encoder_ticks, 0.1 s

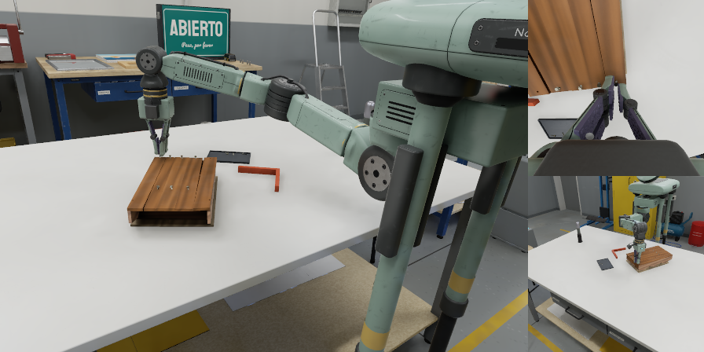R joints 3 100 -82 56 93 -103 -89, 817 272 92, 0 -2 -100, 60 80 -2, 6. Torso joints 539. Base. Camera -174 598 460, 75 -53 -40, -56 -83 5
2087,3181,1112,2689,3109,878,1033,6,539,0,0,2048

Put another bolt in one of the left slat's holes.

2088,3179,1112,2691,3108,880,1034,7,539,0,0,2048
